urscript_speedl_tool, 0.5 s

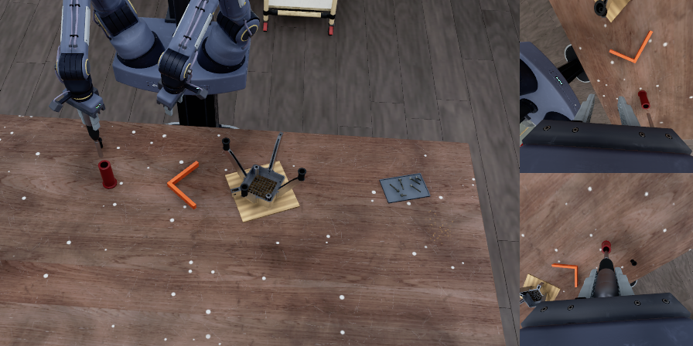R -467 1351 1163, 0 100 0, -83 0 55, 31. L -227 1336 1223, -12 96 24, -48 16 -86, 42. Base. Camera 1661, 2 81 59, 100 -2 0

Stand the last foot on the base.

speedl(in_tool([0.000, 0.000, 0.000, 0.00, 0.00, 0.00]), a=5) # right
rq_move(255) # right
speedl(in_tool([-0.155, 0.063, 0.139, -0.10, -0.93, 0.21]), a=5) # left
rq_move(157) # left
set_base([0.000, 0.000, 0.000])
